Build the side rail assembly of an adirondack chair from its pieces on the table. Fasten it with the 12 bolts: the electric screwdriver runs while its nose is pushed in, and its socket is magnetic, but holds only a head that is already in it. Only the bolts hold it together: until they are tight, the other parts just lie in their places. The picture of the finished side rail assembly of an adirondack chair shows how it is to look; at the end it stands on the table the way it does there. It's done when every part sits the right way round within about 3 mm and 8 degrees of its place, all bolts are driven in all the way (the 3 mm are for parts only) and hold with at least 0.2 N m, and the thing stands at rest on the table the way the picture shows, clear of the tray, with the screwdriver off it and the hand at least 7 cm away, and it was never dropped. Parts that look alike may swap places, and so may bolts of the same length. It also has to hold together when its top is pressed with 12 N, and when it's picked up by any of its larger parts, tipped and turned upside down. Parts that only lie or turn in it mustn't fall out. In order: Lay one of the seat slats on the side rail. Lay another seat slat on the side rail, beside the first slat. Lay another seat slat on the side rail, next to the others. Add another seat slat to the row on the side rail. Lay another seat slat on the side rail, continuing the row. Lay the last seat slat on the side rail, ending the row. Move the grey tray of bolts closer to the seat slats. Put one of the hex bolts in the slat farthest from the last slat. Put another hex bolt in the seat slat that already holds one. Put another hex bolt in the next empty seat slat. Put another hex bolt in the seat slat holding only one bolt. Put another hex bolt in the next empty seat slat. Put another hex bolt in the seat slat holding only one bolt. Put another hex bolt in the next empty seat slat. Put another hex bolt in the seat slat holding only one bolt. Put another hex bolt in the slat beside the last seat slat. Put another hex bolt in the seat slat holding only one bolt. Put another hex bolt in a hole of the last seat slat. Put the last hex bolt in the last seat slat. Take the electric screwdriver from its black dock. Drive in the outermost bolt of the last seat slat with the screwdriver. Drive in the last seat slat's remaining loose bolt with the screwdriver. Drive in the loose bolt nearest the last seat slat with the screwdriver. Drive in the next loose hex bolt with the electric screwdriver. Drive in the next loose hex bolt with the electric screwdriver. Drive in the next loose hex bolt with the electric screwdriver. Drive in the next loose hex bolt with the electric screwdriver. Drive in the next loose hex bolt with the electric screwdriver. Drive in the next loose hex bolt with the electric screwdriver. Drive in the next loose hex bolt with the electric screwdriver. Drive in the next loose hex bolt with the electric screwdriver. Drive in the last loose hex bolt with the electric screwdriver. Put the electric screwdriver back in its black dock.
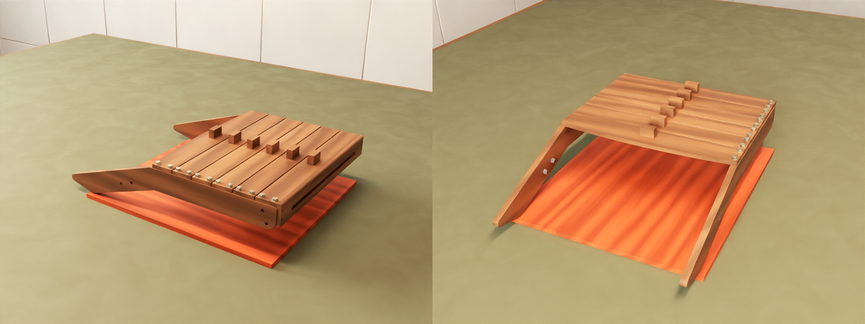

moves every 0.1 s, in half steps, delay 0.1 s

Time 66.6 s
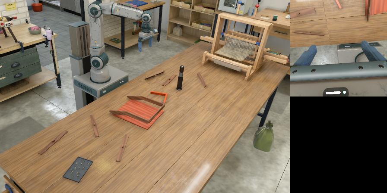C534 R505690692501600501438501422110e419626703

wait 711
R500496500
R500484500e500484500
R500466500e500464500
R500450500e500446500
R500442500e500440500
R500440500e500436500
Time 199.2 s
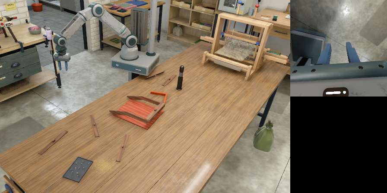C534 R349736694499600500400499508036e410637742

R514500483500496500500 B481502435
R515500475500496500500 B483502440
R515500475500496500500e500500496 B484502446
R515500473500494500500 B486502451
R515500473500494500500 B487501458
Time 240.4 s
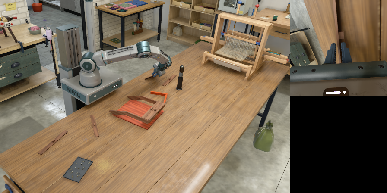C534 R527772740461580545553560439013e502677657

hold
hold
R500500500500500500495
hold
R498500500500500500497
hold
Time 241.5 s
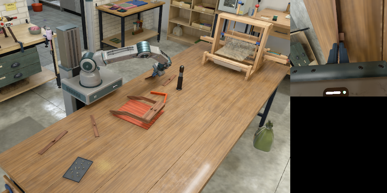C534 R527771740461580545553560439004e501676658

R500484500
hold
hold
hold
hold
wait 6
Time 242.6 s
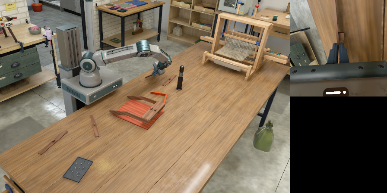C534 R527769740461580545553560439004e501675657

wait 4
R500494498498504498500
R500486498496510496500
R499474492491516493500
R496468483487520491500
R490464475483524488500
R485464468479528488500
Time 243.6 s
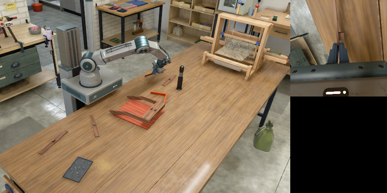C534 R526765738469584544549554431004e498666657

R483462464477530488500
R484462462477530490500
R484462458477530490500
R482462460477530492500
R480464460475530493500
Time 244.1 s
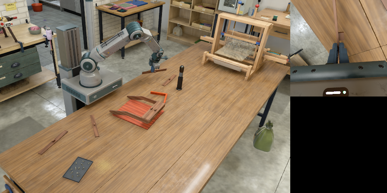C534 R523755729488594533533535412004e485644661

R480466460474530495500
R480474460474530495500
R482480460474530495500
R482488462474530497500
R480492462474530499500
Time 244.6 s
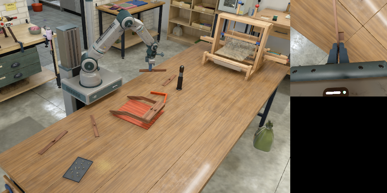C534 R517748718500599512506512401004e468629671

R480496462474530501500
R480498462476530502500
R480500464476530504500
R478498464475530506500
R478500464475530506500
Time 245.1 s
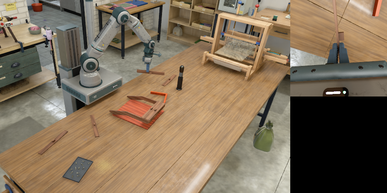C534 R512747710499600493482493402004e463627677

R478502464475530508500
R476506463475530510500
R476512463477530510500
R474520463477530512500
R474526463479530512500
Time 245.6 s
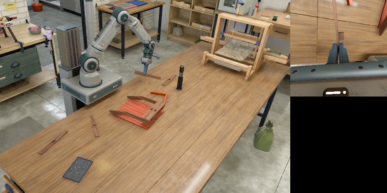C534 R507748701488596474459471414004e463629683

R475532465479530514500
R475536467480530514500
R473538469480530516500
R473538469480530516500
R475536469482530516500
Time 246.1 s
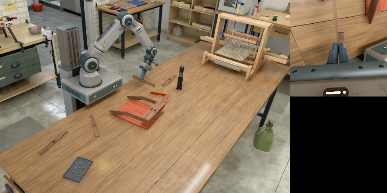C534 R500756693468587463443451434004e471638688

R475534469484528519500
R475532471486526517500
R478532476488524515500
R482532480491520513500
R485532484493516511500
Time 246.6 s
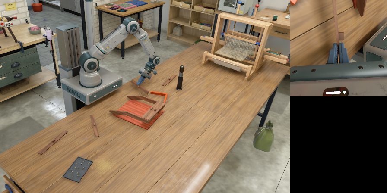C534 R494765685445575462438433458004e481651689

R491530491495510508500
R495528493
R498520498
hold
hold
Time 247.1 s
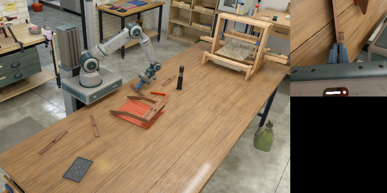C534 R492772683439571464439429464004e485656689

R500500500
hold
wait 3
R500500500500502500514
R500500500500502500507
hold
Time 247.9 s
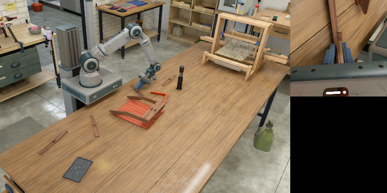C534 R492772683439571464439430464018e485656689

hold
hold
R502500500
R504500502
R506500503
R508498505
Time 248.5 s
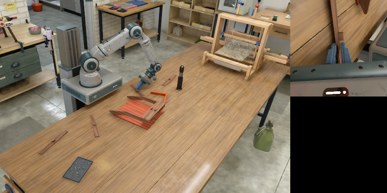C534 R493772684439571464439430464011e485657689

R508498505
R509500507
R511500507
R511500507
R511490507502496498500
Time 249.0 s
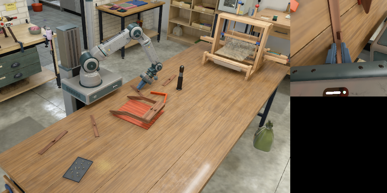C534 R496772685439571464439430464011e486658690

R514476505502490496500
R514468503505482492500
R510472499507476491513
R507482495509472489500
R505492492509468487512
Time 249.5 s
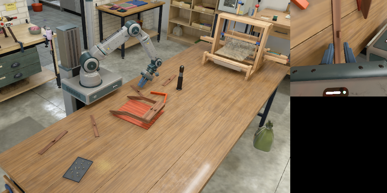C534 R498767686448575460441434453024e482652690

R503496490511466487500
R501496490513464489500
R501496490513464489500
R501498492515466489500
R501498492515466489500
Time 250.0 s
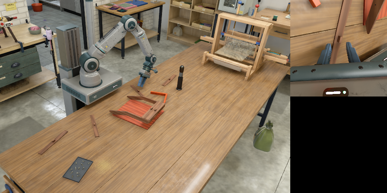C534 R499766684472585456454448428036e474642689

R499498490515466491500
R499498492515464493500
R499498494517464494500
R501496494517466494500
R499496494517466496500
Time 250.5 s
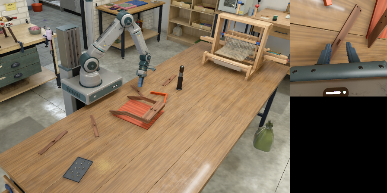C534 R499765681490592463476461411036e468634685

R499496494516466498500
R497498494518466498500
R497498494518466498500
R496496496518464500500
R496496496518464502500
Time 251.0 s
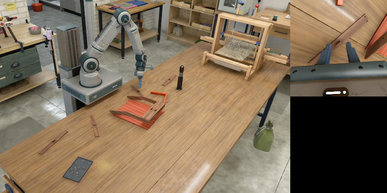C534 R498764680501597476504476403036e465628677

R496496496518466502500
R497496494516466502500
R494496495516466504500
R492498495516466506500
R494498495516470506500
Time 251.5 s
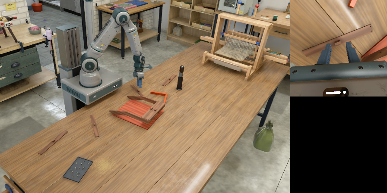C534 R497764679504599489531489406036e464626668

R494500495514472505500
R494504497512476505500
R494516497508482505500
R498526500506490505500
R498526500
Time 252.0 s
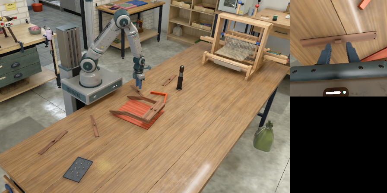C534 R496765678501600499550499413036e467626657

R500514500502498500500
hold
hold
hold
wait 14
R500506500
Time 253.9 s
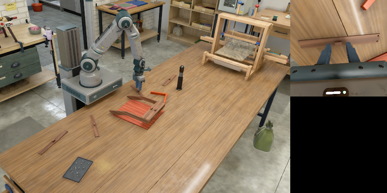C534 R496768678500600500551500414036e470629657

R500520500
R500530500
R500528500
R500520500498500500500
hold
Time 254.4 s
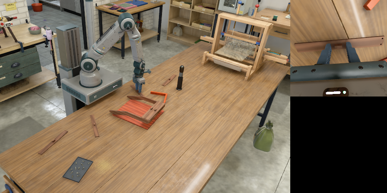C534 R496774678500600500551500414036e474632660

hold
hold
R500500500500500500464
hold
hold
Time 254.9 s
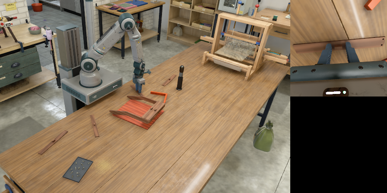C534 R496774678500600500551500414017e474632661

hold
R500498500
R500492500
R500486500
R498482500
R498482498
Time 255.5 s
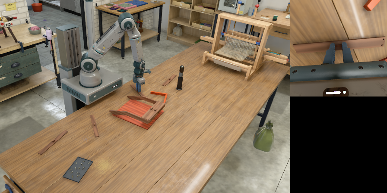C534 R496773678500600499551499414017e473632660

hold
R500496500
hold
hold
hold
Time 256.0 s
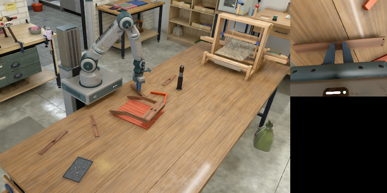C534 R496770678500600499551499414017e471630659

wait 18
R500486498500502500500
R502466496500506500500
R506444484500512500500
R507430469500516500500e447462442
R511418453502520500500
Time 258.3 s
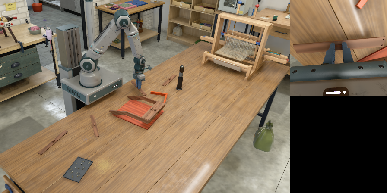C534 R497763676500600499547499412017e467626655

R512412439502522502500
R515410435500524502500
R515412433500524502500
R517416429500526500500
R518424421500528500500
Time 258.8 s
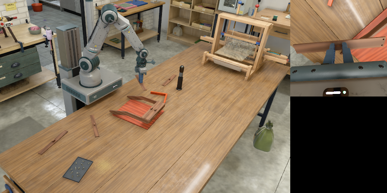C534 R500741661499600500528500404017e449616643

R519442409500532500500
R522460402500538502500
R522482398500540502500
R522498398498540500500
R520516398498540500500
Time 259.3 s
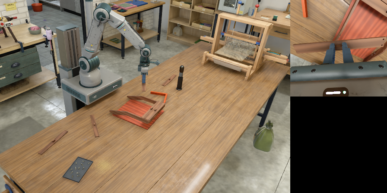C534 R505730637499600501498501400017e440613639

R520528398498540500500
R520542401500540500500
R520552405500538500500
R519556415500534500500
R515556427498530500500
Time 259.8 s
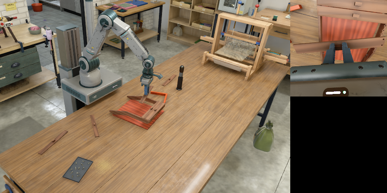C534 R510739613499600501464500407017e448619628

R512552443498524500500
R509550455498518500500
R507544471500510500500
R503536486500504498500
R500522498
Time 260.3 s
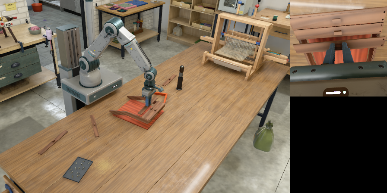C534 R513752601499600501449500414017e458628618

hold
hold
hold
R500500500
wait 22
R500504500
R500506498
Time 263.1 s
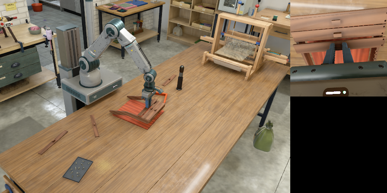C534 R513754601499600501449500414017e459629618

R500508498
R500508500
R498508502
R500506500
hold
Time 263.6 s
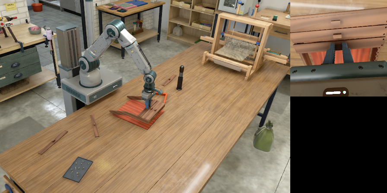C534 R513756601499600501449500414017e460630617

R502502500
R500504500
R500504500
R500502500
hold
hold
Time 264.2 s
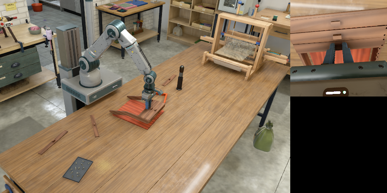C534 R513756601499600501449500414017e460630617

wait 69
R500502500500500500519
hold
R500500500
hold
R500496500
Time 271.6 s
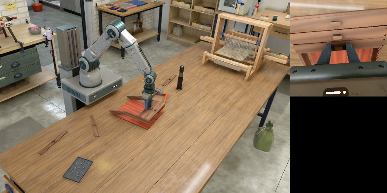C534 R513756601499600501449500414036e460630617

R500486500
R500474500500502500500
R498464500500508500500
R494462497500516500500
R480466494500526500500
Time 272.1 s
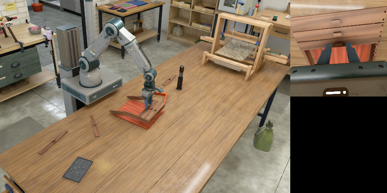C534 R513750601499600501445500417036e457627619

R467472489500532500500
R451478485500538500500
R443482482500540500500
R440486482500540500500
R440486480500540500500
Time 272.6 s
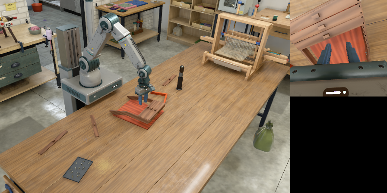C534 R501745597500600501421501438036e449621623

R440488480500542500500
R440486480500542502500
R440488482500540502500
R440490480500540500500
R442492480500540500500
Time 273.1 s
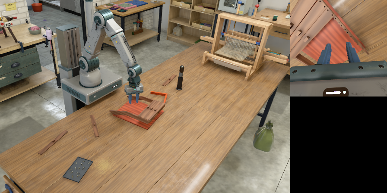C534 R487742593500600501406500467036e442617626

R444494480500542500500
R445498482500542500500
R445500482500540500500
R445500482500540500500
R447500485500540502500
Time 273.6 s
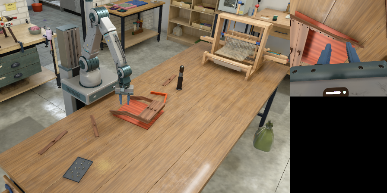C534 R472741588501600501400501505036e435614628

R447500483500542502500
R445500482500542500500
R445502482500542500500
R445506482500540500500
R447514483500540500500
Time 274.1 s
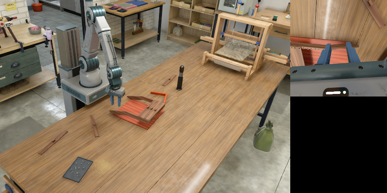C534 R458741583501600501409501541036e431613628

R448522481500540500500
R447530483500542502500
R445538482500540502500
R447540483500540500500
R445542482500540500500
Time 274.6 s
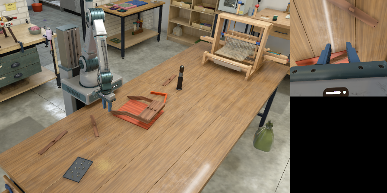C534 R445749579501600501429500570036e431616621

R445540482498542500500
R445542484498540502500
R447540485500538500500
R453540485500536500500
R459538488500532500500
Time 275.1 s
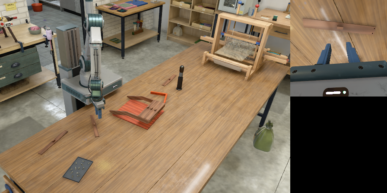C534 R433759575501600500454500589036e431620612

R467536491500526502500
R479538494500516500500
R488536497500508500500
R496524500
R500508500
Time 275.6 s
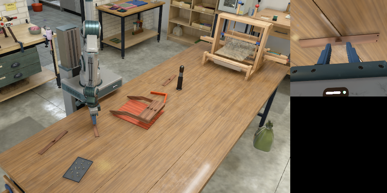C534 R427768573501600500469500595036e428626599

hold
hold
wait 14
R500502500
R500512500500502500500
R498524498498502500500
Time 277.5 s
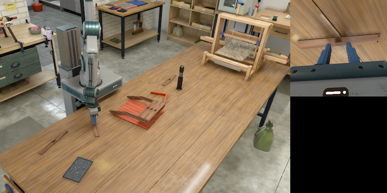C534 R427768573501600500469500595036e428626599

R498530498
R500524500
R500514500
hold
hold
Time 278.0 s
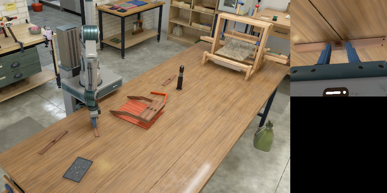C534 R427774573501600499470501595036e427630594

R500500500500500500464
hold
hold
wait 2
R500496500
R500490500
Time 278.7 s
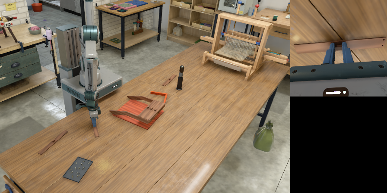C534 R427774573501600499470501595017e427630594

R500484500
R500480500
R502486500
hold
R500500500
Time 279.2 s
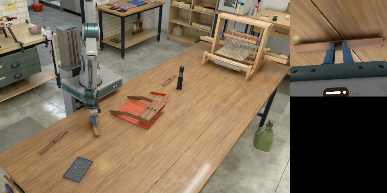C534 R427771573501600499470501595017e428628597

hold
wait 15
R500496500500498500500
R502482500500492500500
R506466503500484500500
R516456506500476500500
